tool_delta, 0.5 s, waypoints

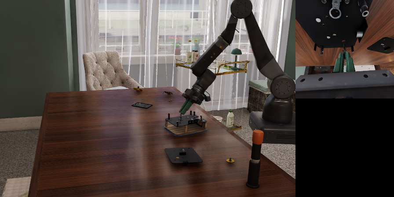R 184 533 1635, -58 73 -36, 53 0 -85, 6. Base. Camera 1403, 0 27 96, 100 -1 0

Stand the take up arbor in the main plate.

R501500506501499499494 B500500500
